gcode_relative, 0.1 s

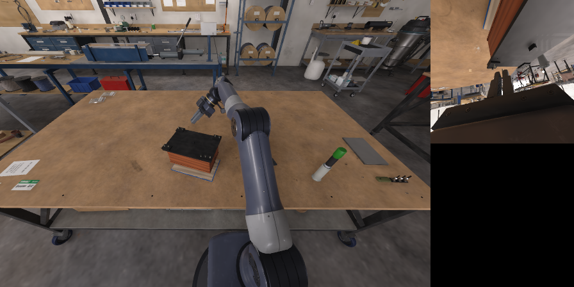R 626 265 254, -25 68 -69, -94 -35 0, 6. Base. Head 0 45. Camera 23 154 698, 70 0 -71, 0 -100 0

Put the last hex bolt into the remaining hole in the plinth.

G91 G1 X-0.7 Y9.8 Z-9.8 A2.1 B-1.4 C0.1 S0.0
